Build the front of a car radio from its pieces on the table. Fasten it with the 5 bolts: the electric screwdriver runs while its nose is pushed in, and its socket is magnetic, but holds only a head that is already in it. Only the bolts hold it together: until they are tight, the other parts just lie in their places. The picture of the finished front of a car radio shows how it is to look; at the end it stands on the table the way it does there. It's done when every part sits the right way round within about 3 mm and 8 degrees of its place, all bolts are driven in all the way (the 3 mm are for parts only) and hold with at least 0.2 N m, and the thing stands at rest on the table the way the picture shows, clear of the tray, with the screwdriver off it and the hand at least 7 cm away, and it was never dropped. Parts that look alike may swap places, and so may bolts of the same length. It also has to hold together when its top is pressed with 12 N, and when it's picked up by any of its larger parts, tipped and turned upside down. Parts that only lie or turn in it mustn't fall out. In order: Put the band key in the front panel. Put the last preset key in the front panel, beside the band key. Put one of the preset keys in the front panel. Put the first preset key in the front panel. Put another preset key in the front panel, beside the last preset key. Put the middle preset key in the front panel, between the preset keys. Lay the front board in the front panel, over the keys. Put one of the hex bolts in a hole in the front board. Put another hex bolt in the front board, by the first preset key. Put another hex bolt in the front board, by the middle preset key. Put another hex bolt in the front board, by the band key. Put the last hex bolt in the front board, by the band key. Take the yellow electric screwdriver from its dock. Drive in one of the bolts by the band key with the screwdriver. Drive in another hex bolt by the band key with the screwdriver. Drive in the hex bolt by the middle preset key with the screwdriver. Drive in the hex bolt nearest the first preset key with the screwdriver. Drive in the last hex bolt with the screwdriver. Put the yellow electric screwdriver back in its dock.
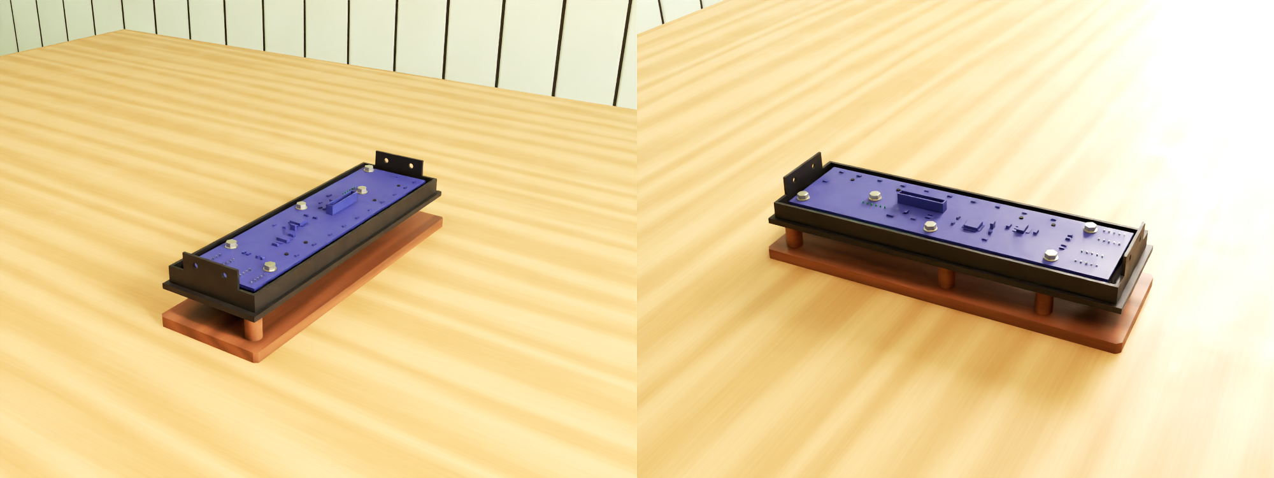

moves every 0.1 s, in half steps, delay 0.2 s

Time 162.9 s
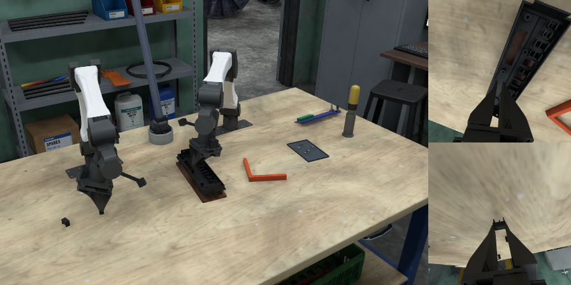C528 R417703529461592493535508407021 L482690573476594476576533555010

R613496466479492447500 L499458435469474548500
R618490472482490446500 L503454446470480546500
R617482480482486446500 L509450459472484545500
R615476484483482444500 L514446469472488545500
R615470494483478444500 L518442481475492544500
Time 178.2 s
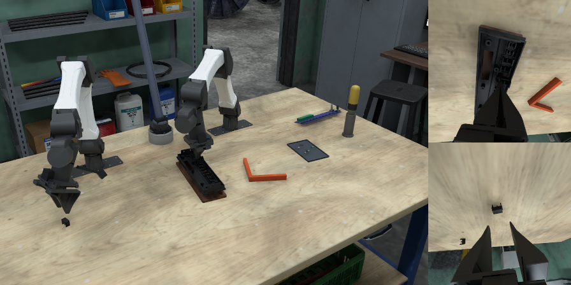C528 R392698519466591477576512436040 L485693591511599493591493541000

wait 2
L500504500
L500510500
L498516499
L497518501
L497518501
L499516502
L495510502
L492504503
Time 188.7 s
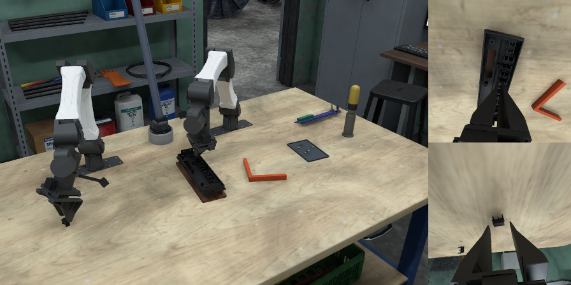C528 R393707520466591477576512436040 L485690590498600500592502540006

hold
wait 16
R499504502502500501478
hold
hold
hold
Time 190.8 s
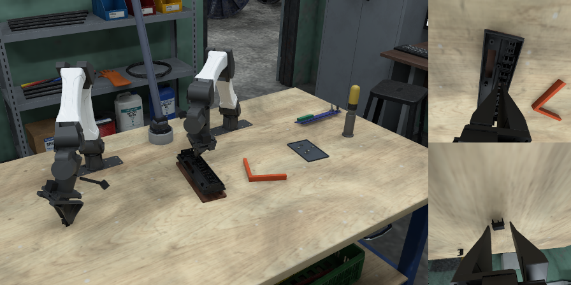C528 R393708520467591477576512436031 L485690590498600500592502540006

L500500500502500501504
R500496500 L495502490498496506500
R500488500500500500500 L488506476492492510500
R508480497497500497500 L480508452484484520500
R521476489492500493500 L471506429476476529500
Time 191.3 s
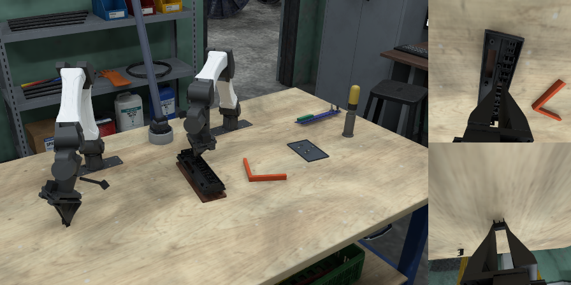C528 R393708520466591477576512436021 L484690590496600500591503541010

R543480471484502481500 L469498411469472537500
R569492458479500471500 L468488404467472543500
R589500450474500462500 L473472402466474545500
R601500448472500455500 L478460404465476547500
R607498455475498452500 L486448411463480546500
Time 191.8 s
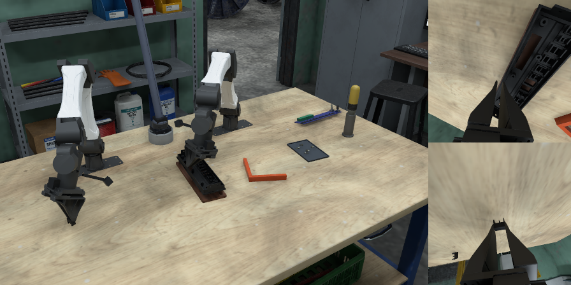C528 R400705515477592470576498436021 L478691572474594477577535553010

R609492460478494451500 L493440423466484545500
R611486467480492452500 L497436435469488544500
R611478473480490450500 L502436443471492543500
R613470485484488447500 L506442455474496541500
R608462496486484448500 L511448466474498540500
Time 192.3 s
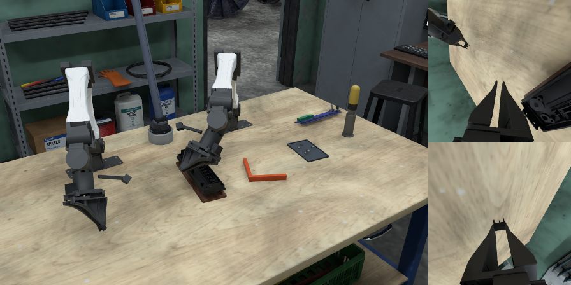C528 R426703504514585449569455443021 L474680551448567447547574548010

R608454509488480446500 L515452478475502538500
R606448519490478447500 L519450488476506536500
R599446531491474450500 L522450498477508532500
R595444542493470450500 L523454507478510530500
R585440558494466453500 L523464517480512525500
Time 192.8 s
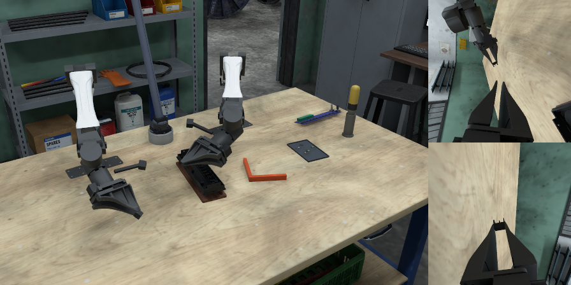C528 R452692502555562445547422460021 L477667542432534435518594530010

R575438569496464454500 L522472521484514520500
R564440580497460456500 L516482519489512513500
R556442585498456461500 L511490515492508510500
R545450585497458467500 L508498512495506507500
R531460582500460472500 L506502507
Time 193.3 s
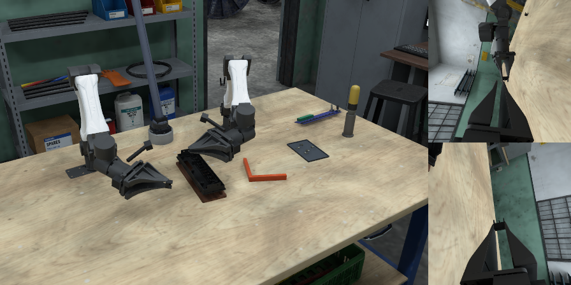C528 R474676518590527467519405476021 L482657546421508439500599513010

R517474568501468481500
R509484550500476487500 L502506501
R507490533499486491500
R505494521500490494500
R503496514
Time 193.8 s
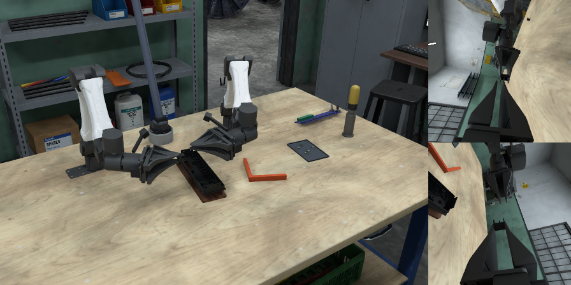C528 R479667534599509493507402480021 L483656547420505441499599511010

hold
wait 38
L500506500
L495506496
L493506491
L485506488
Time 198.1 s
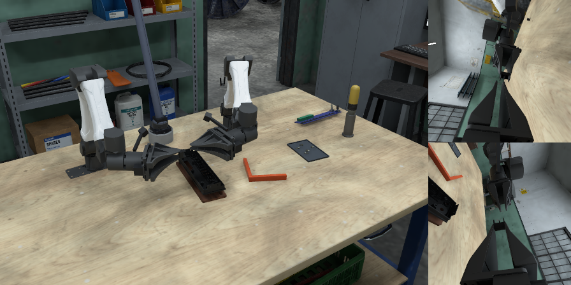C528 R480667536600507495506402480021 L482657547420505441499599511010

L478506485
L476504485
L482502487
L489502489
L494502493
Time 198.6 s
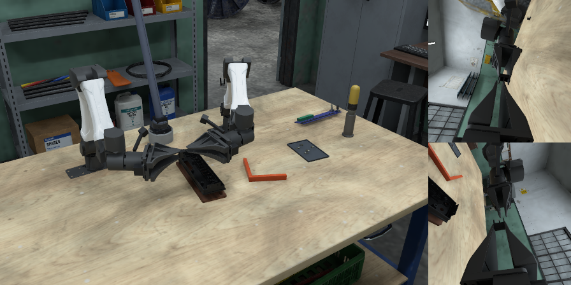C528 R480667536600507495506402480021 L479657544420505441498599511010

hold
hold
L497504497
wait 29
L497504497502500501490
hold
hold
hold
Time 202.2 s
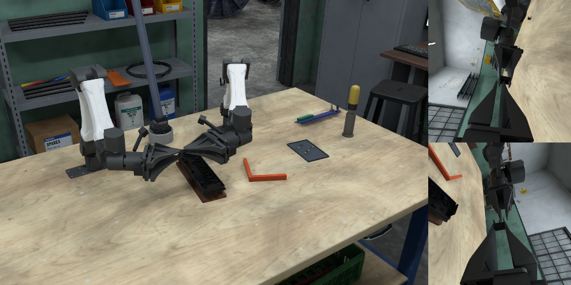C528 R480667536600507495506402480021 L478657543419505441499599511006

R500500504500498500515
hold
hold
hold
R497500503
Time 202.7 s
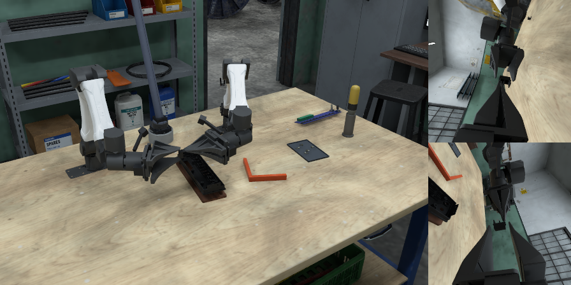C528 R480667536600507495506402480036 L478657543419505441498599511000

R487500501500500500500
R475500497499502502495 L495502496500498500500
R462504475497508503500 L495496492501496498500
R454510451492514505500 L492494486502492494500
R456520424489522513500 L487494478505486487500
R461524404487526518500 L483498477508482479500
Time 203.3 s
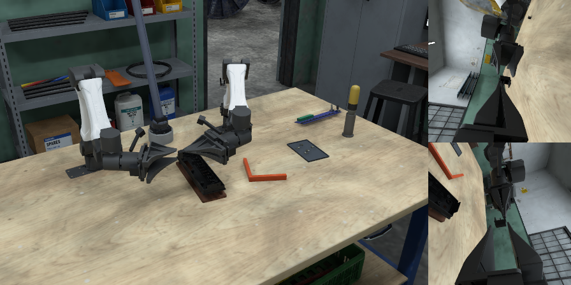C528 R476667534599508493506402481031 L477657543420506440499599511000

R460532395485528522500 L480510480512480473500
R453540397486528525500 L480528484516480468500
R445544402488526527500 L485544494519482462500
R437544406489526530500 L492554505521484456500
R427548410490524533500 L497558518522488453500
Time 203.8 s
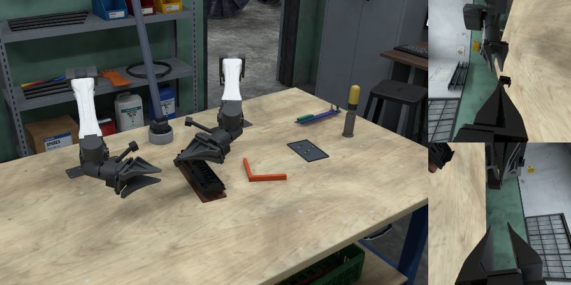C528 R465674512593521470518402490031 L473662538433527431515596523000

R419550420492522533500 L503554531523492451500
R414552429494518534500 L511548545524496447500
R409550436495516537500 L517542556525502445500
R401548439496516539500 L526536567526506443500
R396544448500514539500 L531528576526510443500
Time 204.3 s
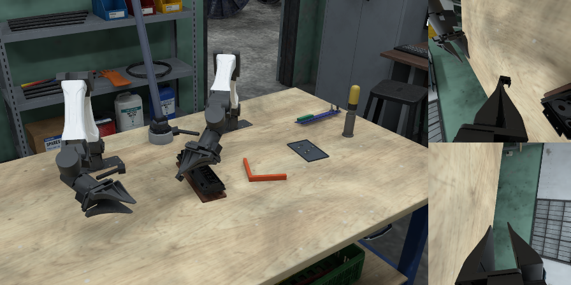C528 R445686490575543450545411491031 L474680545461567438552572546000

R391544459502510539500 L537518582526514442500
R386542468504508540500 L540510586528518442500
R384540478507504539500 L542508586529520447500
R385538489509502538500 L541510579529520451500
R381536498512500537500 L535518567526518459500
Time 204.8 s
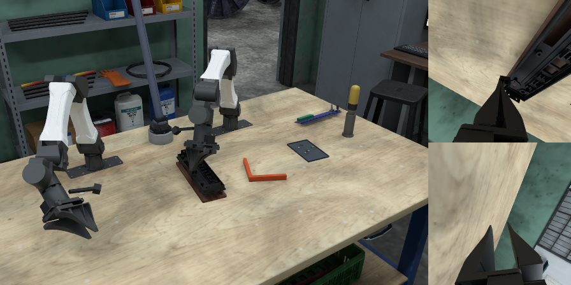C528 R419696480552565444571431485031 L482687565495592460583526550000

R382530507514498537500 L525520546519514471500
R383526516516496536500 L517522528513508482500
R387520528518494532500 L511522517508504490500
R383518537520490531500 L505520510507502494500
R384512542523488530500 L502516507
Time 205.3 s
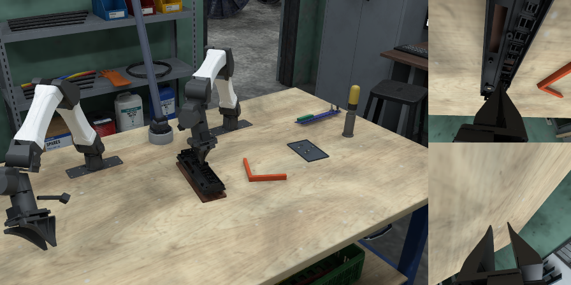C528 R394703481532582452587455481031 L489691577516595475591496542000

R391508546525486529500
R396502555527486525500
R401498563526484521500
R402492568527482519500
R402488572530480516500
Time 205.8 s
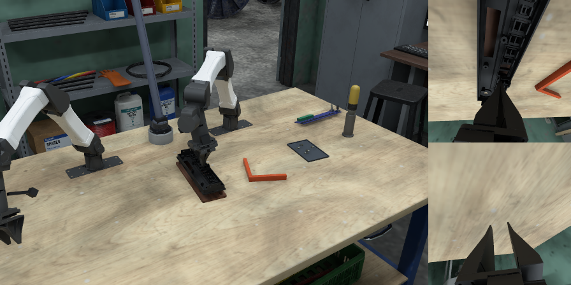C528 R367705492514595472597481484031 L490693578518596477591493541000

R408484574531478514500
R417482571529480509500
R430480566526482505500
R447484550520486503500
R465488536515488501500
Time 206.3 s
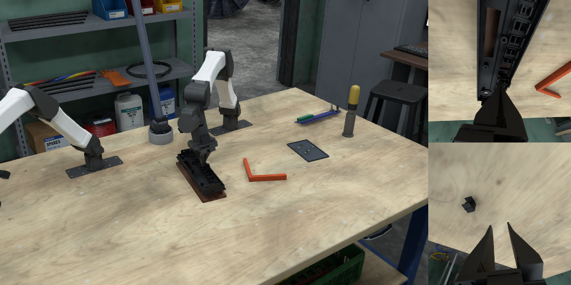C528 R345701510505600498600495498031 L490693578518596477591493541000

R477494521510492502500
R487496512
R493500506
hold
hold
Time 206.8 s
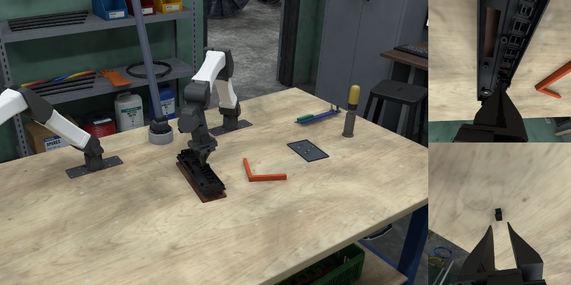C528 R337698518503600509600496506031 L490693578518596477591493541000

R497502503
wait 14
L499504502
L500508500
L502512501
L499516502
L499518502
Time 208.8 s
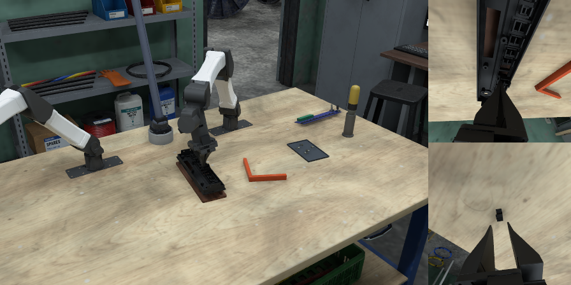C528 R337698518503600509600496506031 L490694578518596478591492541000

L500516500
L496510500
L496506500
L492504503500502500500
L488502504
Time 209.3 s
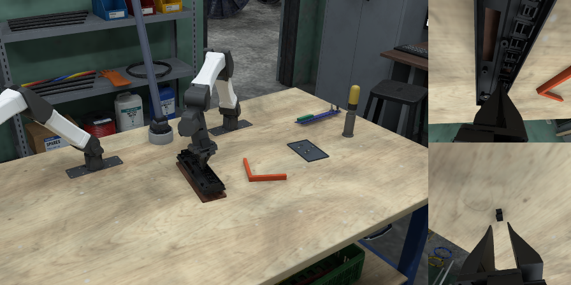C528 R337698518503600509600496506031 L490697578518596477591492541000

L490504505
L497508503502502505500
L499512502505502510500
L497510501507502515500
L500508500509500516500
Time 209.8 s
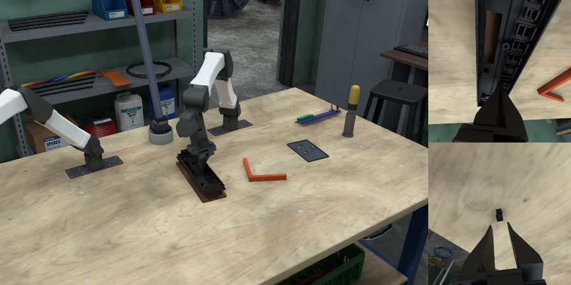C528 R337698518503600509600496506031 L489697578518596477591493541000

L501510498509500516500
L503510499507500515500
L503506499505500510500
hold
hold
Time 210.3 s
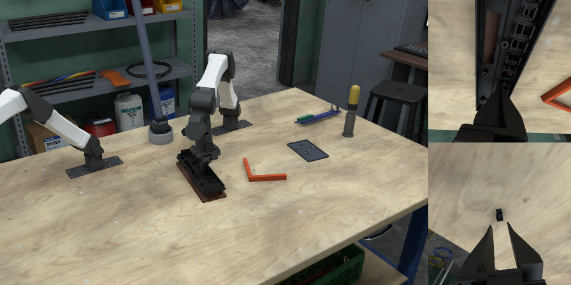C528 R337698518503600509600496506031 L490699578506598482592502540000

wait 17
L501508498502502501514
L501508498502502501508
hold
L502506501
hold
